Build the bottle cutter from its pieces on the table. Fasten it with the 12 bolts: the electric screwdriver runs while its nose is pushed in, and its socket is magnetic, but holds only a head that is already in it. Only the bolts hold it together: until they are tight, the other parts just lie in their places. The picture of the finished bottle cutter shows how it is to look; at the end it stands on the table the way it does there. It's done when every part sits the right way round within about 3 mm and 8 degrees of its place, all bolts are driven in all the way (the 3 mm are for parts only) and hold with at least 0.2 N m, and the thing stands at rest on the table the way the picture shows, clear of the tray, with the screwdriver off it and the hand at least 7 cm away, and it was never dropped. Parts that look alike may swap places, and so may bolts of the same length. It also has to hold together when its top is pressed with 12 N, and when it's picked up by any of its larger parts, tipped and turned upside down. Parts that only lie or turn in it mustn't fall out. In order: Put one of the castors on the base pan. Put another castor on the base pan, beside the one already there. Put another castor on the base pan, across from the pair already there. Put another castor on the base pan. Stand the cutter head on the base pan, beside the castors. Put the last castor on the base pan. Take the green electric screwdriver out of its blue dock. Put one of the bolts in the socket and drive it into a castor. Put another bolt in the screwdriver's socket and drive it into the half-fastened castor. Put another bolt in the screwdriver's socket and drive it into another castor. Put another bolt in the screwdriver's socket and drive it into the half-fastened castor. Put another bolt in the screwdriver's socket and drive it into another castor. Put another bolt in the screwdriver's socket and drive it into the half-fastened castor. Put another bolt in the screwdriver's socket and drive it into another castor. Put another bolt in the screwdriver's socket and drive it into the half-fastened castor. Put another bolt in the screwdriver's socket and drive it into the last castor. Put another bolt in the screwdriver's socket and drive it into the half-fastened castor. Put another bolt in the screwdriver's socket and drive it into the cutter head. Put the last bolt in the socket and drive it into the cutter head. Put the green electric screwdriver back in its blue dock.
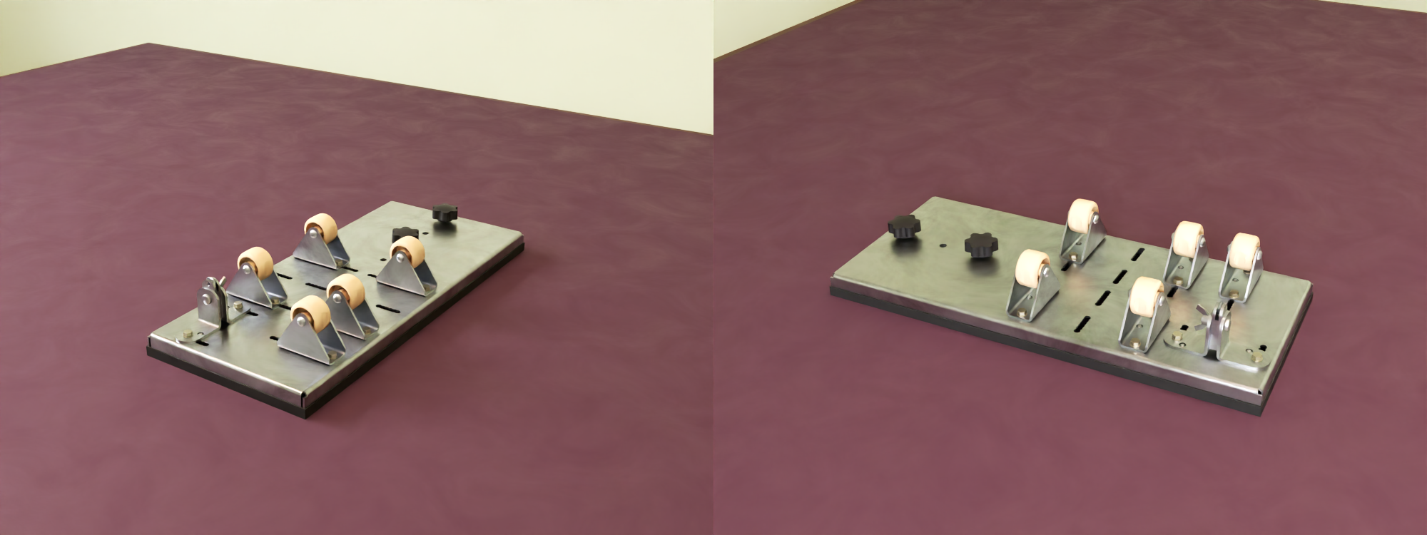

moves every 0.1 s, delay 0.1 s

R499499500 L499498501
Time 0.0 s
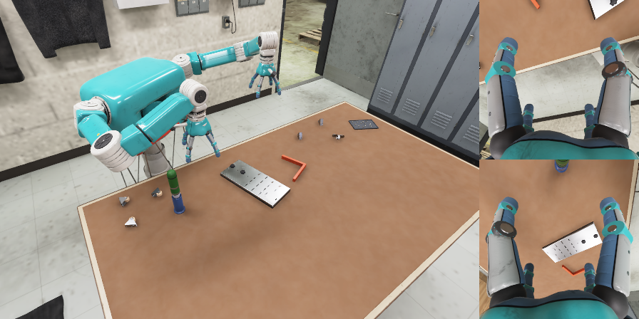C540 R467642437500600499548501588126t500427623i572500623m500572623r428500623e412616399 L530634536500600500453500412126t500573623i573500623m500427623r427500623e505611597

hold
R499498501
R499498501 L499499500
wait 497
R498499500 L499498499 B500500496
R495499497500501500500 L499498494500501500500 B500500486
R490498492500503500500 L500499486500503500500 B499500472
R483498487500505500500 L499498476500505500500 B499499458
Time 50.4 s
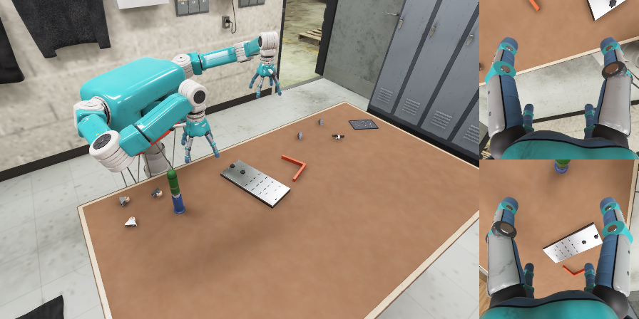C540 R465643436500600499549501587126t500427623i572500623m500572623r428500623e409616398 L531634534500600500451500413126t500573623i573500623m500427623r427500623e507611595

R479499485500505500500 L497498472500505499500 B499498449
R481500485500505500500 L496499472500505499500 B499496440
R482498488500505500500 L495499476500505500500 B499494432
R482498491500504500500 L493498479500504500500 B499492428
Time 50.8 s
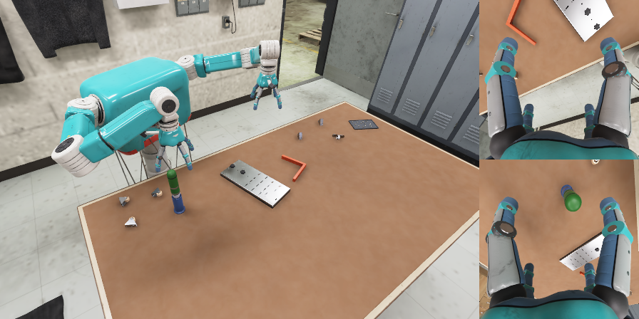C540 R444643422500600499567501574126t500427623i572500623m500572623r428500623e383616394 L529634503500600500433500426126t500573623i573500623m500427623r427500623e515610568

R485498493500503500500 L492498483500503500500 B498489428
R490498494 L493499489 B498486429
R494498496 L495499495 B498484430
R497499497 L496498499 B497480438
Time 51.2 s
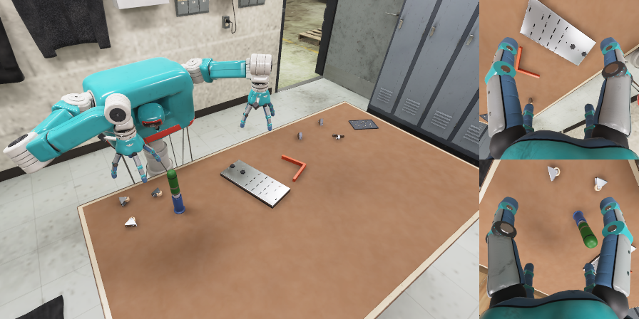C540 R414642411500600499585500553126t500427623i572500623m500572623r428500623e348616399 L518634467500600501416500446126t500573623i573500623m500427623r427500623e520610533

R503499498500498500500 L499498505499498500500 B496478447
R507498500500497500500 L502498511499497500500 B496475451
R506497500500497500500 L502498511500497500500 B497473458
R508499498500497500500 L503499511500497500500 B498471470
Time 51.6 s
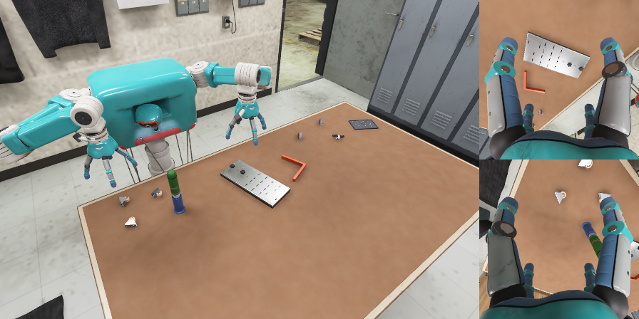C540 R396642409500600500591500540126t500427623i572500623m500572623r428500623e329616409 L507634449500600500409500459126t500573623i573500623m500427623r427500623e522610513

R514499499500496500500 L508499515500496500500 B498470483
R518498502499495500500 L512498521500495500500
R516497503499495500500 L510497520500495500500
R510499501 L505499511500497500500
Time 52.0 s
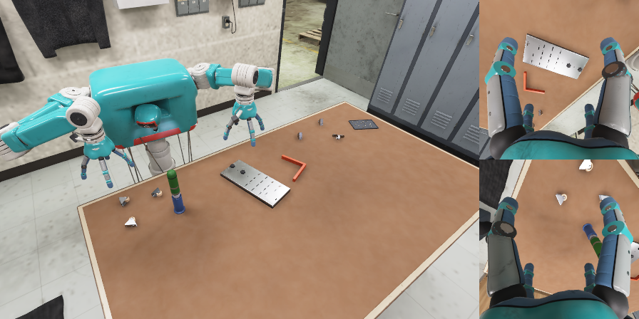C540 R396642409500600500591500542126t500427623i572500623m500572623r428500623e329616412 L506634451500600500409500458126t500573623i573500623m500427623r427500623e525610514

R504500499500499500500 L502500504
R501498501 L501498503
R501497502 L500497505500499500500
R502498502500499500500 L501498504
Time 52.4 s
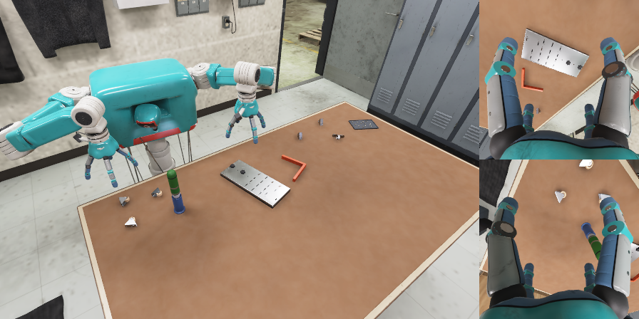C540 R398643409500600500590501544126t500427623i572500623m500572623r428500623e331616413 L507634453500600500410500456126t500573623i573500623m500427623r427500623e527611516

R502499500 L501499502
R502499500 L501499502
hold
R499498501 L499498501 B500500500
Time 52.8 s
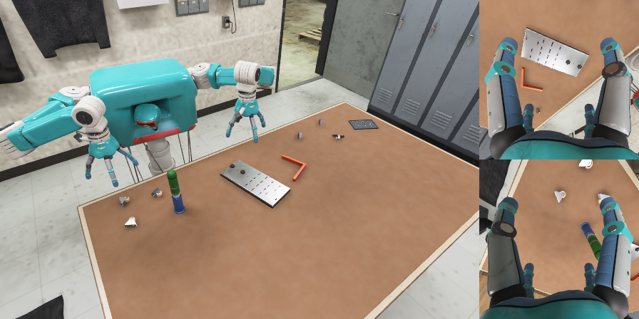C540 R399642409499600500590501544126t500427623i572500623m500572623r428500623e332616413 L508634454500600500410500456126t500573623i573500623m500427623r427500623e527611517

Li502500499r498500499
L497498501i509500496r491500496
R504499501500499500500 L503499504500499500500i514500493r486500493
L504500504i516500491r484500491
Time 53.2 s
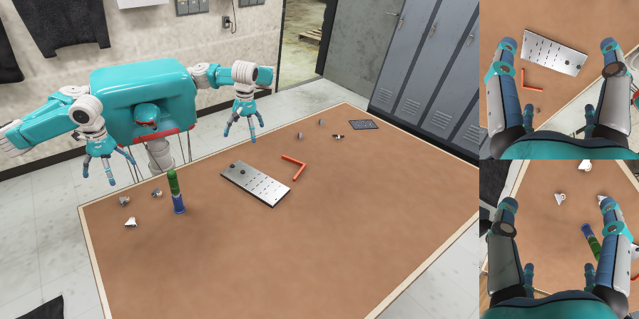C540 R397642410500600499590500543126t500427623i572500623m500572623r428500623e330616414 L506633453500600500410500457126t500573623i575500622m500427623r425500622e527611516

Li515500489r485500489
R496498502 L497497500i511500491r489500491
R496499500 L497499497
L499500497500501500500
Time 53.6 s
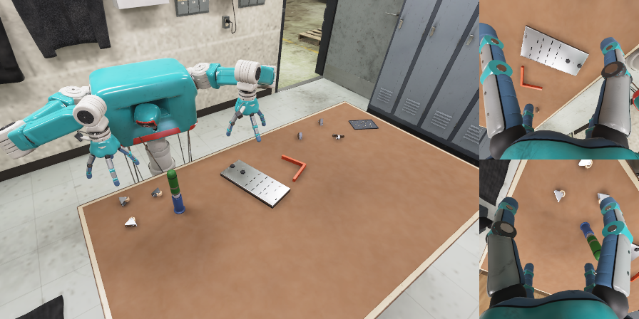C540 R399642409500600499589501545126t500427623i572500623m500572623r428500623e332616413 L508633455500600500411500455126t500573623i592500613m500427623r408500613e527611518

R498499501500501500500 L499499499
hold
R499498501
hold
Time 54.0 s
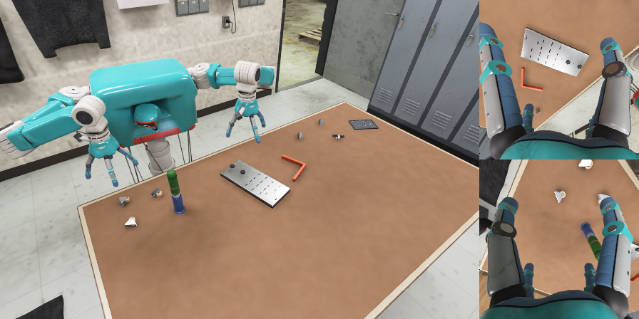C540 R399642409500600500590501544126t500427623i572500623m500572623r428500623e332616413 L508634454500600500410500456126t500573623i592500612m500427623r408500612e527611517

hold
R498499501 L502500504t500492500m500508500
R495500500500499500500e494497501 L507504511500501500500t500488500m500512500e507497514
R492501499500498500500 L514510519500502500500t500489500m500511500e511493528
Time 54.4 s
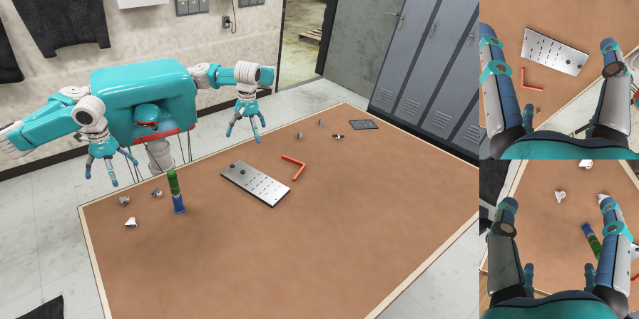C540 R398642409499600500590501544126t500427623i572500623m500572623r428500623e332616413 L508634454500600500410500456126t500571623i592500612m500429623r408500612e527611517

R490501498500498500500e487495502 L520515527500502500500t500491499m500511499e513490539
R487502497500497500500 L524519533500503500500t500493500m500511500e514493545
R484501496500497500500e480489504 L526520536499504500500t500495500m500511500
R481504496500497500500e478491505 L527522537500504500500t500495500m500512500
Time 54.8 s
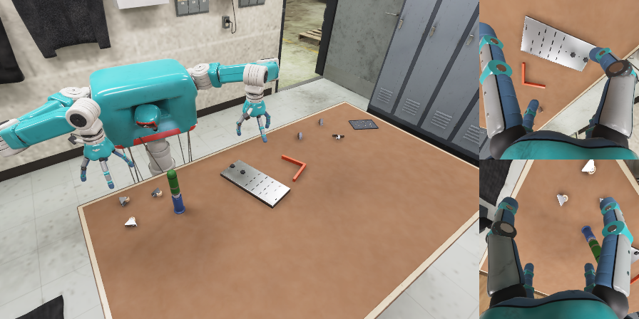C540 R394643408499600500588501547126t500427623i572500623m500572623r428500623e326614414 L516641464500600500409500459100t500557623i592500612m500444623r408500612e532608532

R479505494500496500500e476491506 L529523537500503500500t500494500m500512500e507504544
R479504493500495500500 L528521536500503500500t500493500m500512500
R477504494500495500500 L528522537500504500500t500492500m500512500
R477505494500496500500 L529522537500504500500t500492500m500512500
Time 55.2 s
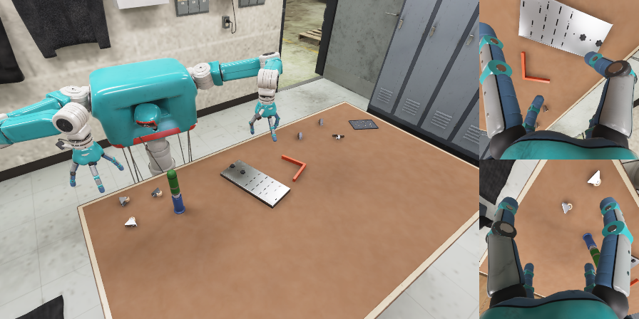C540 R386646405499600500585501552126t500427623i572500623m500572623r428500623e317610416 L528651480500600500407500464080t500551623i592500612m500457623r408500612e536609552

R477505493500496500500 L529521537500503500500t500492500m500512500
R476505494500496500500 L529522537500503500500t500490500m500505500
R477504495500496500500 L528522537500504500500t500488500m500505500
R477504494500495500500 L528522537500504500500t500488500
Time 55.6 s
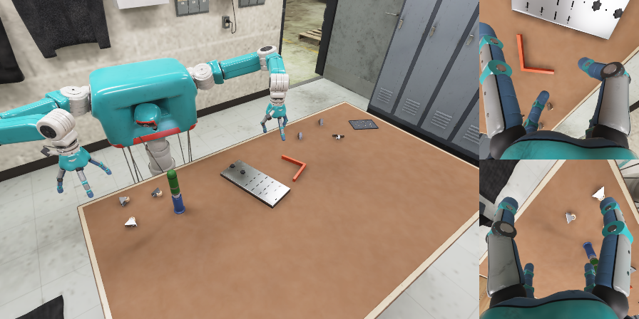C540 R376649402499600500582501558126t500427623i572500623m500572623r428500623e307612419 L541661496500600500405500469057t500541623i592500612m500470623r408500612e534608569

R477504493500495500500 L529522537500503500500t500497499m500508498
R477504493499496500500 L529521537500503500500t500487495i502500498m500522491r498500498
R478505493499496500500 L528521537500504500500t500479490i499500501m500532482r501500501
R478504493500496500500 L528522537500504500500t500481492i497500503m500525486r503500503
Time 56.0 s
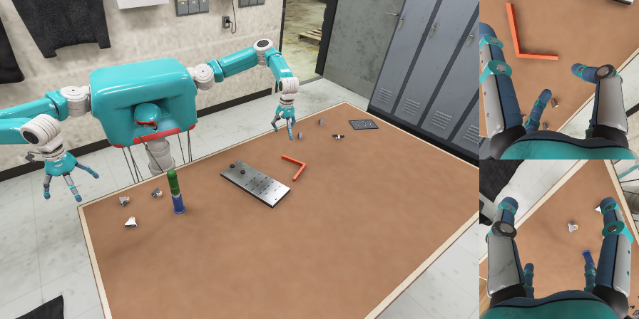C540 R366652399500600500578501563126t500427623i572500623m500572623r428500623e299612422 L553672512499600500403499474038t500530622i592500612m500478621r408500612e530605580

R480504494500496500500 L529522537500503499500t500506504i503500497m500483507r497500497
R482503495500496500500 L529522537500503499500i504500497m500474513r496500497
R484503496500497500500 L529522537500504500500i506500495r494500495
R486502496500497500500 L529521537500504500500i504500496r496500496
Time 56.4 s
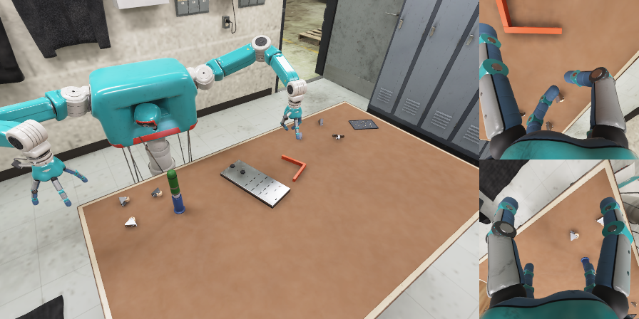C540 R357654396500600500573501568126t500427623i572500623m500572623r428500623e293613426 L566682528500600499402500479025t500522621i592500612m500484620r408500612e528603584

R488501497 L529521536500503500500
R491500498500499500500 L528522535500503500500
R493500499500499500500 L527522535500504499500
R495500499500499500500 L525519532500504499500
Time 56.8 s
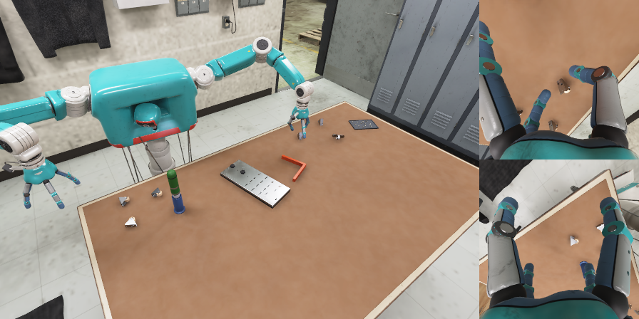C540 R352655395500600500571500570126t500427623i572500623m500572623r428500623e289612428 L579692543499600499401499484041t500527623i595500609m500473623r405500609e528606584

R495500499500499500500 L521515526
R496499499 L514513519500502500500
L507510509
R498499500500499500500 L502507503
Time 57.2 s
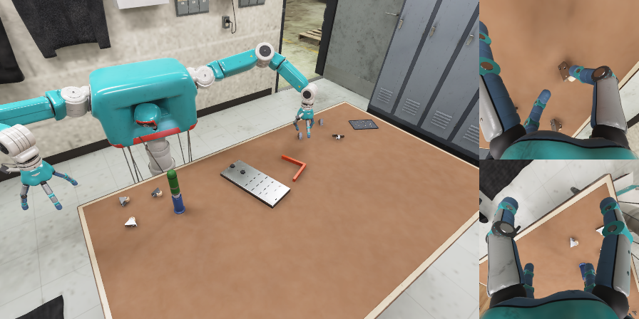C540 R350656394500600500570500571126t500427623i572500623m500572623r428500623e288612429 L588700555499600499401499489042t500527623i596500608m500472623r404500608e530611583

R498499500 L500505501
L499502501
hold
L500499500
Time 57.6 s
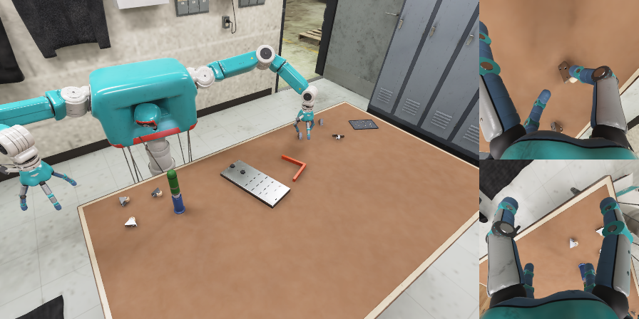C540 R350656394500600500570500572126t500427623i572500623m500572623r428500623e288612430 L588703555500600499401500489042t500527623i596500608m500472623r404500608e531613582

hold
hold
hold
hold
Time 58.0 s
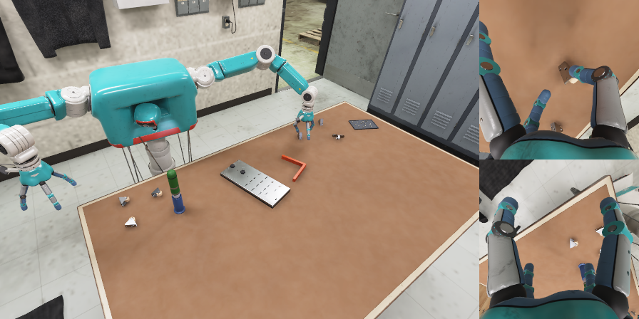C540 R350656394500600500570500572126t500427623i572500623m500572623r428500623e288612430 L588703555500600499401500489042t500527623i596500608m500472623r404500608e531613582

hold
hold
hold
hold
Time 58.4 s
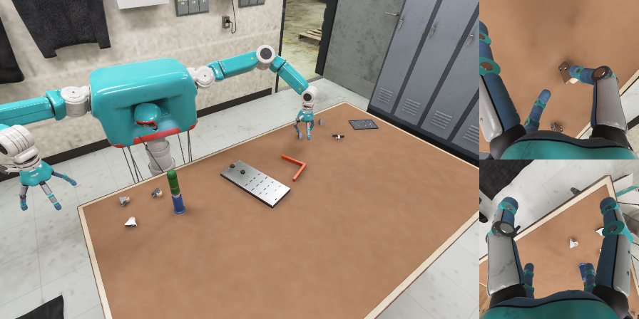C540 R350656394500600500570500572126t500427623i572500623m500572623r428500623e288612430 L588703555500600499401500489042t500527623i596500608m500472623r404500608e531613582

hold
R499498500
hold
hold
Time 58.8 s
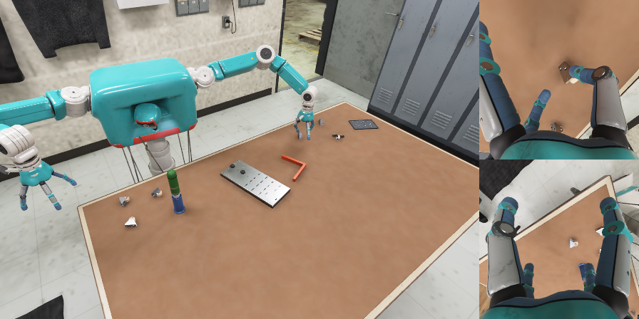C540 R350656394500600500570500572126t500427623i572500623m500572623r428500623e288612430 L588703555500600499401500489042t500527623i596500608m500472623r404500608e531613582

hold
hold
hold
hold
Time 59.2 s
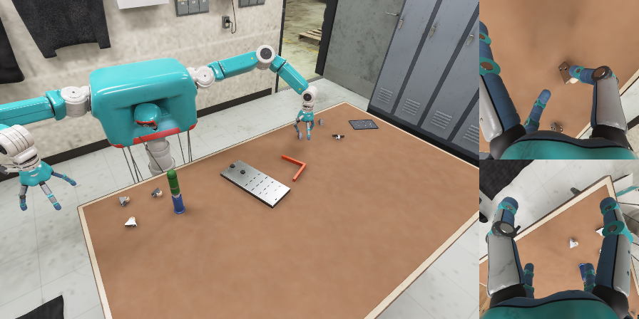C540 R349656394500600500570500572126t500427623i572500623m500572623r428500623e288612430 L588703555500600499401500489042t500527623i596500608m500472623r404500608e531613582

hold
hold
L499499502m500501500
L497502508t500496499i500500501m500506498r500500501
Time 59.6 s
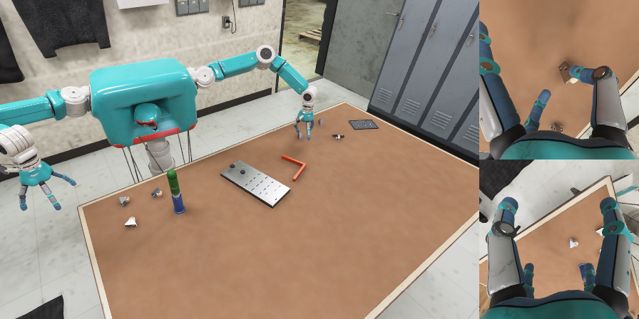C540 R349656394500600500570500572126t500427623i572500623m500572623r428500623e288612430 L588703555500600499401500489042t500527623i596500608m500472623r404500608e531613582

L496506514t500495499i498500502m500508498r502500502
L496510514i496500503m500507498r504500503
L496512510t500501501i501500500m500498501r499500500
L498513505
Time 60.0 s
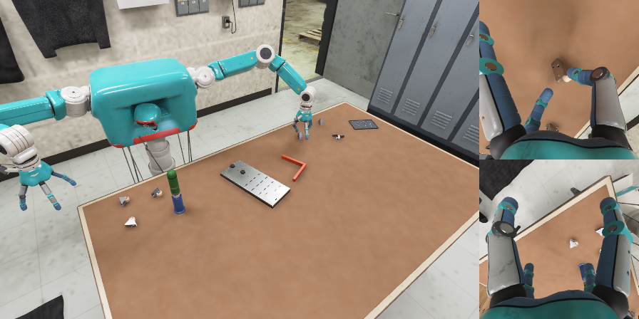C540 R349656394500600500570500572126t500427623i572500623m500572623r428500623e288612430 L587706560500600499401500489031t500523622i594500610m500479622r406500610e531613583

L499513503i503500498r497500498
L500512502t500501500
L500510501
L500507500
